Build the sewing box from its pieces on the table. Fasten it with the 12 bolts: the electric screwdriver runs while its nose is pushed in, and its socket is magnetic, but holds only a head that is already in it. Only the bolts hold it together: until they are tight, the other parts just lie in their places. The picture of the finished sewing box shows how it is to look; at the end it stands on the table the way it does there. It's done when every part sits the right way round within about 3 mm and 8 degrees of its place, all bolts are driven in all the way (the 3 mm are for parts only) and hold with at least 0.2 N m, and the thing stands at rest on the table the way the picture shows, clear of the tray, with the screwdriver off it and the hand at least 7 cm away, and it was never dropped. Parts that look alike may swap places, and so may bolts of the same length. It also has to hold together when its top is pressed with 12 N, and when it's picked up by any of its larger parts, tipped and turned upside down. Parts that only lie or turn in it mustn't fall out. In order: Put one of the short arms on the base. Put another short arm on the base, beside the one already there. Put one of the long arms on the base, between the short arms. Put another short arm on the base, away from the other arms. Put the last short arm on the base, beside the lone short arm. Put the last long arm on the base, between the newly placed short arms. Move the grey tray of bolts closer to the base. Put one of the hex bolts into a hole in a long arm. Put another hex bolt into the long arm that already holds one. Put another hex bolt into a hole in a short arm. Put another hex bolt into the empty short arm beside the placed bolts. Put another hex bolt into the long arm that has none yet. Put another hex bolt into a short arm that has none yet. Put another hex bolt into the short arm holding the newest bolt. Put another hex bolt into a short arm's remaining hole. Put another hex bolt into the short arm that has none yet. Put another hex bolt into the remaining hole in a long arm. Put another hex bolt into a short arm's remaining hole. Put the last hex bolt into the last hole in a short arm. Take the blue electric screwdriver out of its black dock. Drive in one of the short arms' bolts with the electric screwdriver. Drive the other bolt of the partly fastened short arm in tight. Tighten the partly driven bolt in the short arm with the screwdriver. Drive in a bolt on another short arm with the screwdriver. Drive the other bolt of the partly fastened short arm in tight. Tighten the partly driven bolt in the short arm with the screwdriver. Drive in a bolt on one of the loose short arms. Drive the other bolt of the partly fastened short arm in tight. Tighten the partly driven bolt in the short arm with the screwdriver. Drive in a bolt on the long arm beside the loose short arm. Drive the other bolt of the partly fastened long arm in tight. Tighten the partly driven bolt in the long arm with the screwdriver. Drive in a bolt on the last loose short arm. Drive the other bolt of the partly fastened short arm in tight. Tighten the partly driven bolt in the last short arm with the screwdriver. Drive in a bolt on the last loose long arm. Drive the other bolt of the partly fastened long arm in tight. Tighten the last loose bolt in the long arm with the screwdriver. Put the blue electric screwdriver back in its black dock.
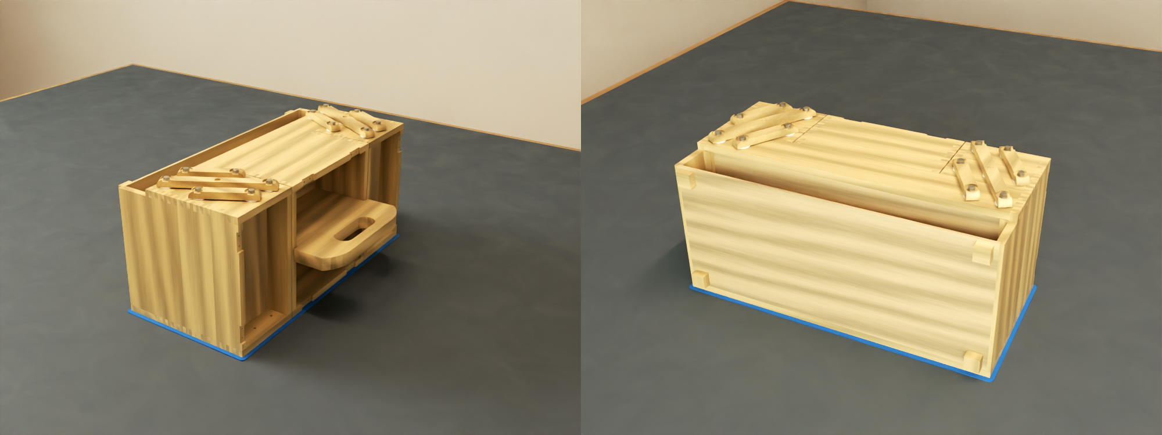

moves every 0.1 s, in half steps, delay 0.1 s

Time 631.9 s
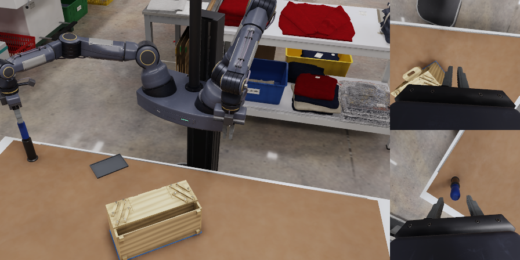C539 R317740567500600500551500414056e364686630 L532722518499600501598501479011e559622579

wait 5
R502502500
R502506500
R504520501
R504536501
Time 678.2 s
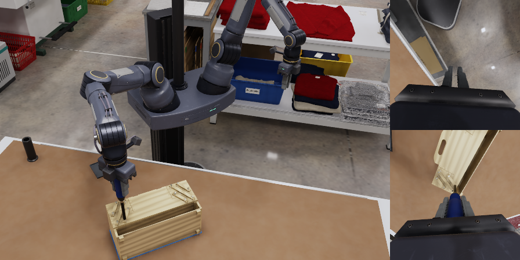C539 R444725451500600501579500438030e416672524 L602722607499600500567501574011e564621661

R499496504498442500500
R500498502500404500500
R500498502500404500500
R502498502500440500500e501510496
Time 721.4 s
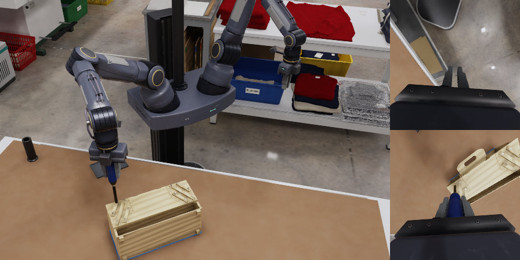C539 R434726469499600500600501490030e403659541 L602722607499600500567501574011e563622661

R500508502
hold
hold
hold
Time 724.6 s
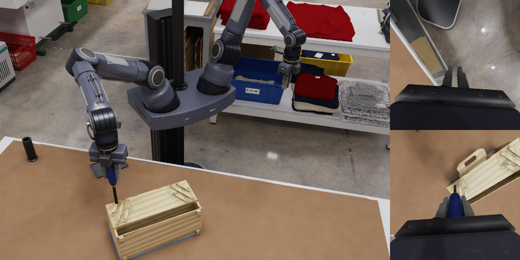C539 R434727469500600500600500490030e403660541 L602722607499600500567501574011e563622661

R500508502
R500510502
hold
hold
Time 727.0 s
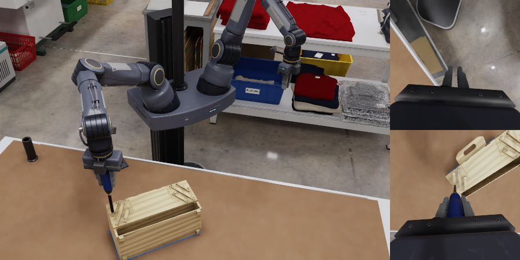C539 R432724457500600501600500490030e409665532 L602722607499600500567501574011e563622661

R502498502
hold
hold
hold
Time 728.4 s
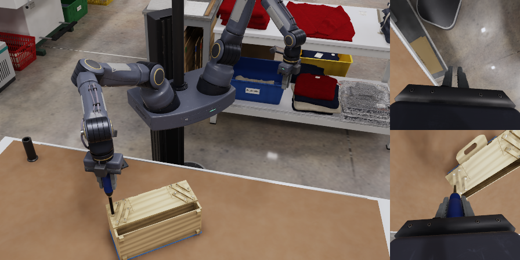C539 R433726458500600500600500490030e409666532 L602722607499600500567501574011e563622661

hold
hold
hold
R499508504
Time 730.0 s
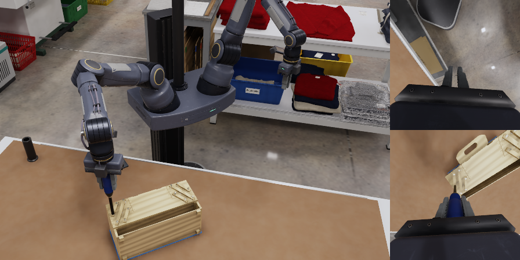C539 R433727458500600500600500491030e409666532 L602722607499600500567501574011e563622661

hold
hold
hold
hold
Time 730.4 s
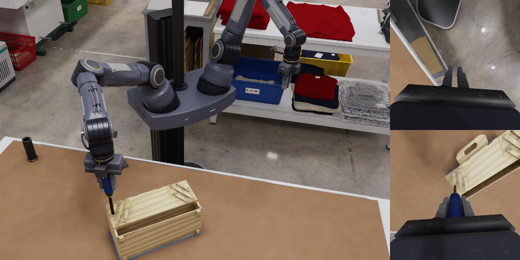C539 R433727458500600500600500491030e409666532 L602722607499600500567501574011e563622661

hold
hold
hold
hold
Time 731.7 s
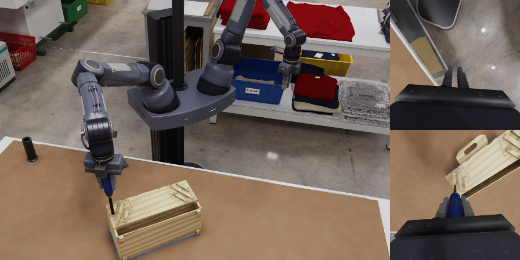C539 R433727458500600500600500490030e409666532 L602722607499600500567501574011e563622661

hold
hold
hold
hold
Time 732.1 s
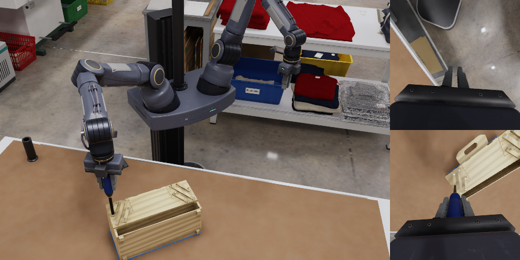C539 R433727458500600500600500490030e409666532 L602722607499600500567501574011e563622661

hold
hold
hold
hold
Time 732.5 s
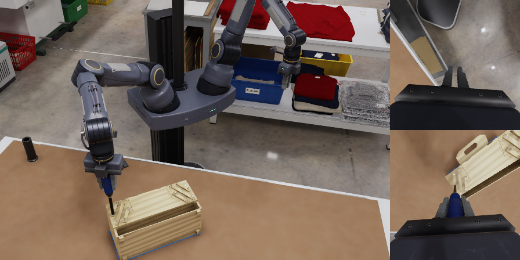C539 R433727458500600500600500490030e409666532 L602722607499600500567501574011e563622661

hold
hold
hold
hold
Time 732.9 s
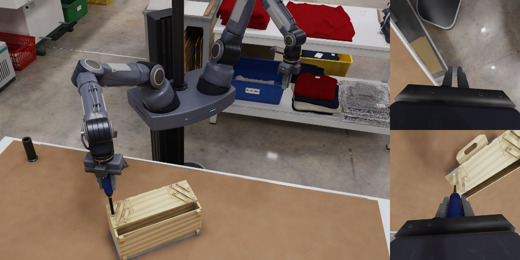C539 R433727458500600500600500490030e409666532 L602722607499600500567501574011e563622661

hold
hold
hold
hold
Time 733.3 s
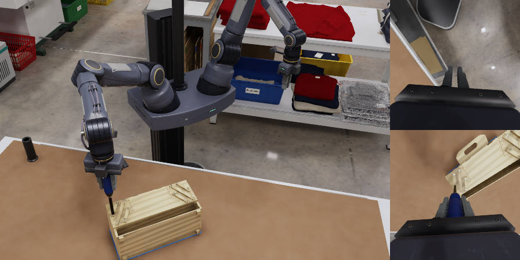C539 R433727458500600500600500490030e409666532 L602722607499600500567501574011e563622661

hold
hold
hold
hold
hold
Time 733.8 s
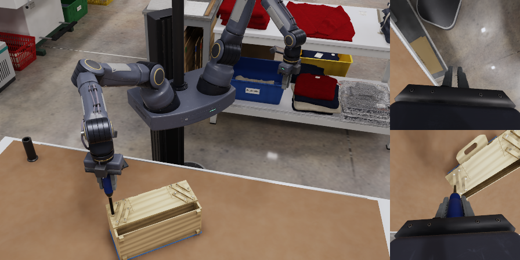C539 R433727458500600500600500490030e409666532 L602722607499600500567501574011e563622661

hold
hold
R500508502
R500506502
R500502502
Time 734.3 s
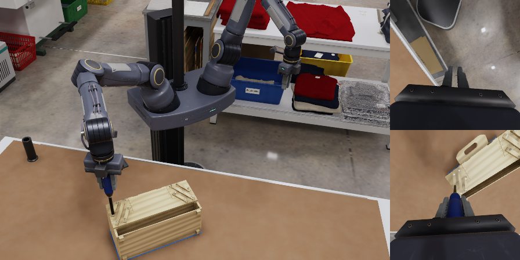C539 R433727458500600500600500490030e409666532 L602722607499600500567501574011e563622661

R500496502
R500490502
R502480502
R505466505e502494500
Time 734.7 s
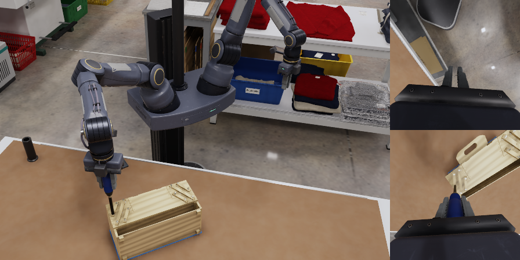C539 R432726457500600501600500491030e409666532 L602722607499600500567501574011e563622661

R515452507500496500500
R528452511500494500500
R550454513500490500500
R570460519500486500500
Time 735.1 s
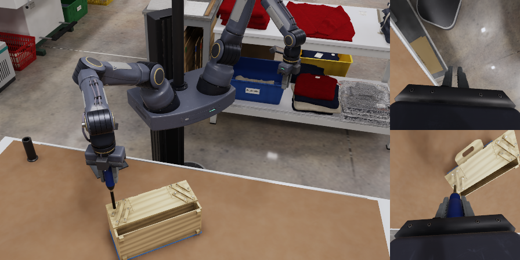C539 R437717458500600500600500494030e412662532 L602722607499600500567501574011e563622661

R584468521500484500500
R589476524500484500500
R591484527500482500500e526496489
R590490529500482500500
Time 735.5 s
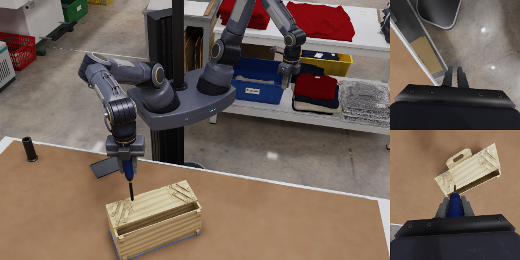C539 R455712462499600501600500505030e418659530 L602722607499600500567501574011e563622661

R592496529500482500500
R591502527500482498500
R589508526500484498500e536510480
R591512525500484500500
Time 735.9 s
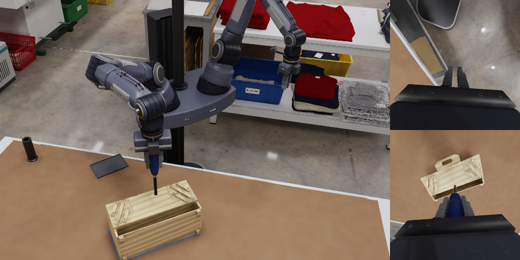C539 R474712468500600501598500519030e425659527 L602722607499600500567501574011e563622661

R585516524498484500500
R571524521498484500500
R554528518500488498500e526520480
R535526510500492498500
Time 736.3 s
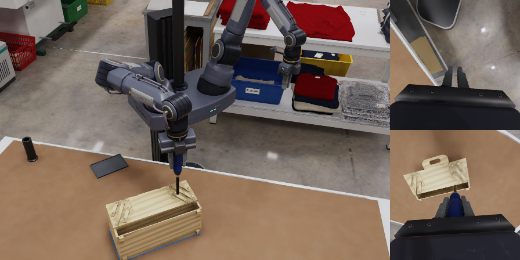C539 R491717472499600500595501530030e433662523 L602722607499600500567501574011e563622661

R519518506
R508510503500498500500
hold
hold
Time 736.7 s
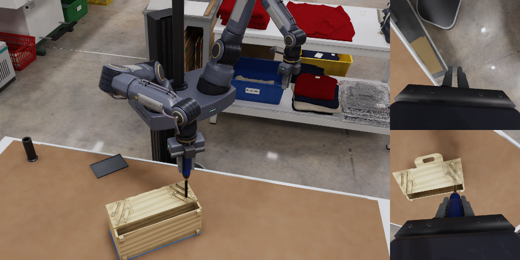C539 R495721473500600501595500532030e434664522 L602722607499600500567501574011e563621661

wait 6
R499498504
hold
hold
hold
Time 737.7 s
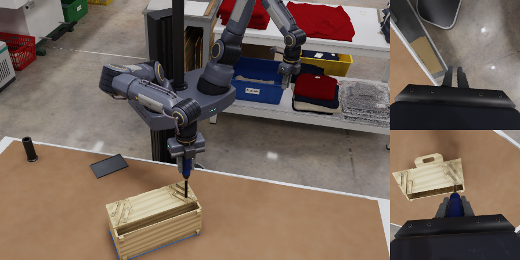C539 R495721473500600501595500532030e434664522 L602722607499600500567501574011e563621661

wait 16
R493498503
R485498503
R473502505
R464506508
R470514507
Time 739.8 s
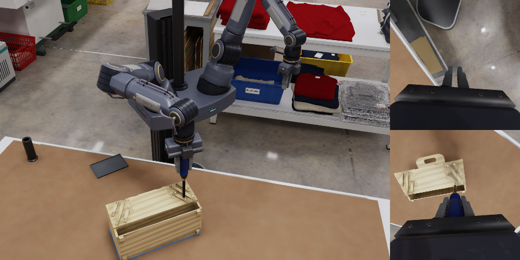C539 R491721473500600500595500532030e429663523 L602722607499600500567501574011e563621661

R483520503
R493522503
R498518502
R500512502
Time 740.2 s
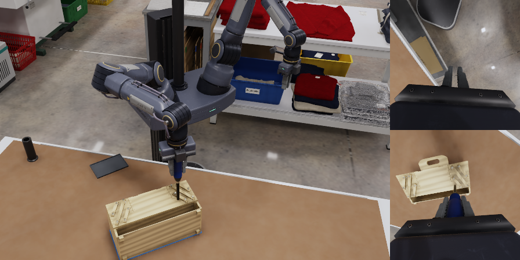C539 R488726474500600501595500532030e427664523 L602722607499600500567501574011e563621661

R500508502e499512496
R500504502
hold
R500500502
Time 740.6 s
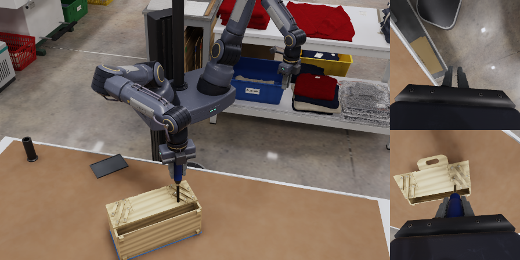C539 R488728474500600501595500532030e427666523 L602722607499600500567501574011e563622661

hold
hold
hold
hold
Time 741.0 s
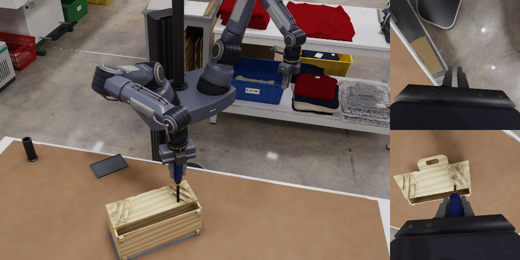C539 R488728474500600501595500532030e427666523 L602722607499600500567501574011e563622661

R500498502
R500494502
R500486502
R500474502
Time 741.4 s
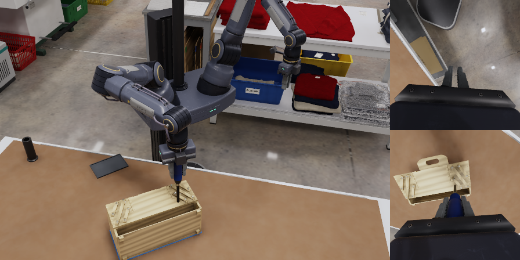C539 R488728473500600501595500532030e427665523 L602722607499600500567501574011e563622661

R502468502
R510468500
R519474495
R530486493
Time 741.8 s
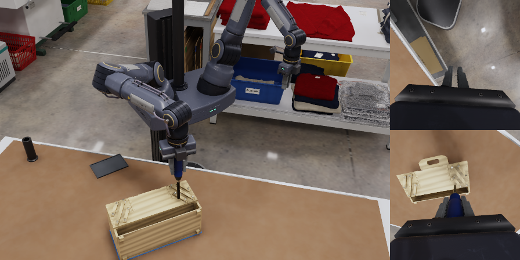C539 R489722473500600501595500532030e430663523 L602722607499600500567501574011e563622661

R530500493
R521510498
R506512499
R500512500
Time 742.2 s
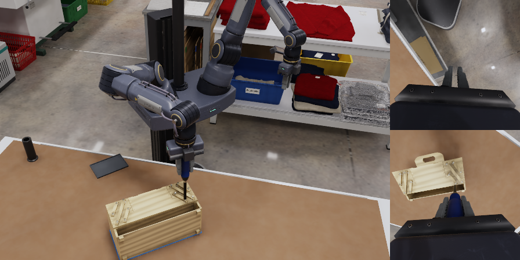C539 R494723472500600501595500532030e434665521 L602722607499600500567501574011e563622661

R498510502
R498508502
hold
R500500502
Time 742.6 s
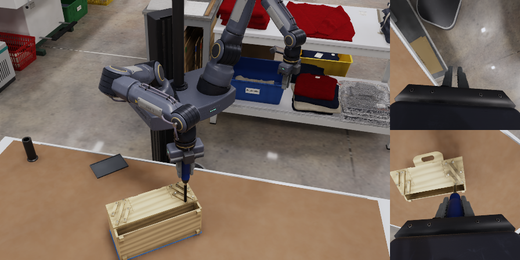C539 R494725471500600501595500532030e434666521 L602722607499600500567501574011e563622661

hold
hold
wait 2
R497496504
R497496506e496506497
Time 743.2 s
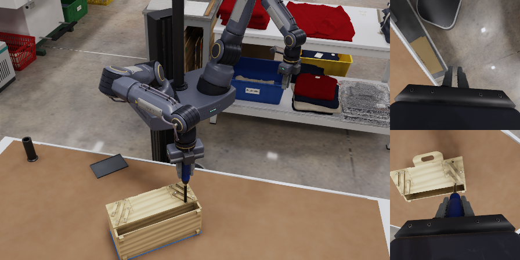C539 R494725471500600501595500532030e434666521 L602722607499600500567501574011e563622661

R499496506
hold
R499496504
R499496506
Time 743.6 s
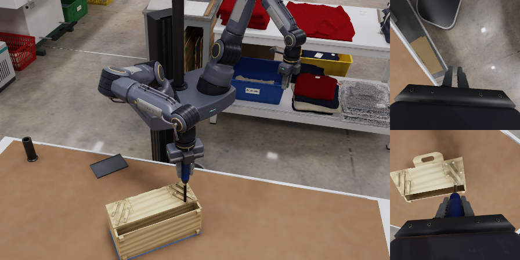C539 R494725472500600501595500532030e433666521 L602722607499600500567501574011e563622661

hold
R502496502
R502494500
R500490500
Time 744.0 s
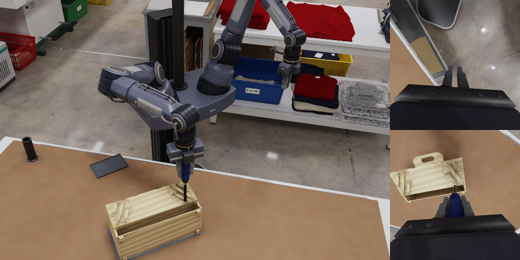C539 R494725472500600501595500532030e433666521 L602722607499600500567501574011e563622661

R500486500
R500482502
R502480502
R501482504
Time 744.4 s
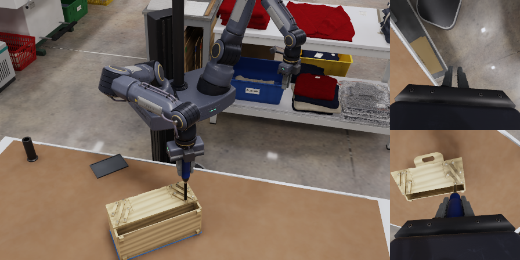C539 R494722472500600501595500532030e434665521 L602722607499600500567501574011e563622661

R501486504
R502490502
hold
hold
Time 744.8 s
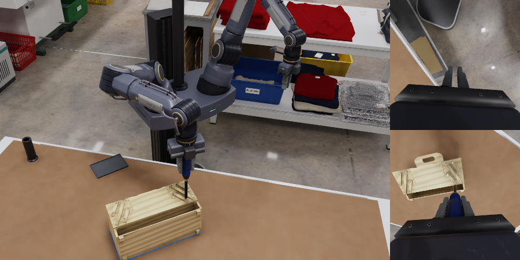C539 R495721472500600501595500532030e434664521 L602722607499600500567501574011e563622661

hold
hold
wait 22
R498496502500500498500
R492498501503500494500
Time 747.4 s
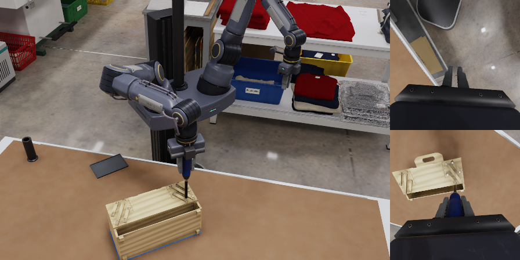C539 R495721472500600501595500532030e434664521 L602722607499600500567501574011e563622661

R484500497508500489500
R477502494515500482500
R475504491516500481500
R477506492513500484500
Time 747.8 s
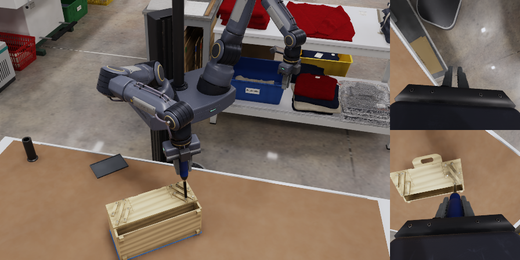C539 R491721471510599508594488532030e430668521 L602722607499600500567501574011e563622661

R486506497508500491500
R496508501
R497508504
R497504504500500500500
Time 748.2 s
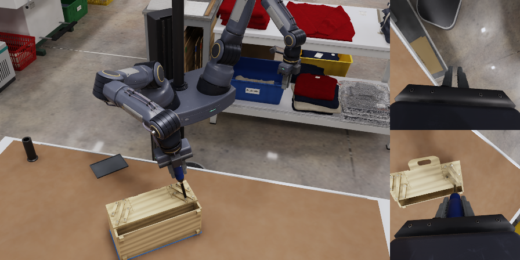C539 R489723470515598513593481531030e428670521 L602722607499600500567501574011e563622661

hold
hold
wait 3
R502498502
R502500502
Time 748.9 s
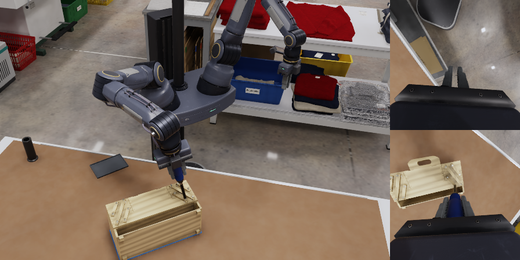C539 R489724470515598513593481531030e428670521 L602722607499600500567501574011e563622661

R501502504
R499502504
R500500502
R500498502
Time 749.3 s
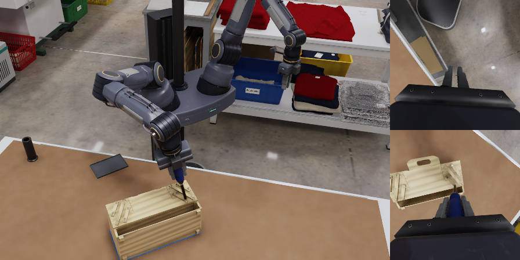C539 R489725470515598513593481531030e428670521 L602722607499600500567501574011e563622661

R503498505497500504500
R506496509495500507500e504498501
R510496512492500509500
R512496514490500510500
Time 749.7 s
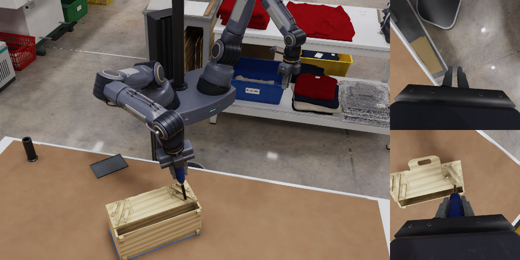C539 R490725471512599511594485532030e428670521 L602722607499600500567501574011e563622661

R514496515490500512500
R514496515490500512500
R512496512490500510500
R508496510492500509500
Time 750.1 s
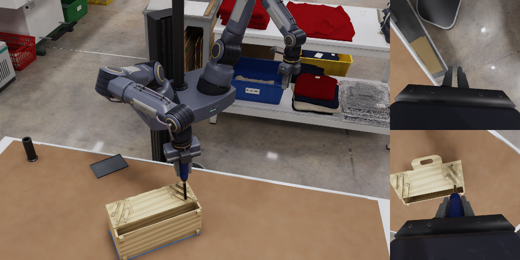C539 R493725473503600502595497532030e431666522 L602722607499600500567501574011e563622661

R506496509495484505500
R503496507498444502500
R500496502500412500500e498518491
R498498502500398500500
